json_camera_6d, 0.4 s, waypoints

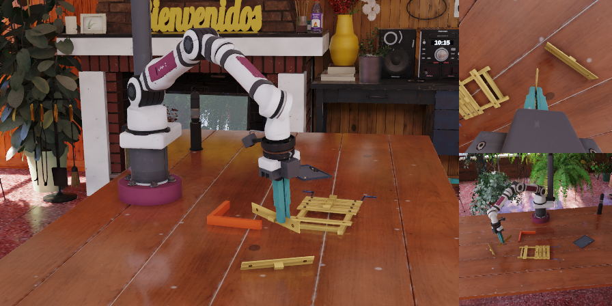R 112 131 1353, 9 93 36, -77 29 -56, 2. Camera 514, -1 -97 -23
{"arm": {"position": [0.112, 0.131, 1.353], "rotation": [0.626, 0.225, -0.747, -0.775, 0.291, -0.562], "gripper": 0.002}}

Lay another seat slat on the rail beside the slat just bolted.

{"arm": {"position": [0.114, 0.127, 1.360], "rotation": [-0.003, 0.471, -0.882, -0.988, 0.133, 0.075], "gripper": 0.004}}
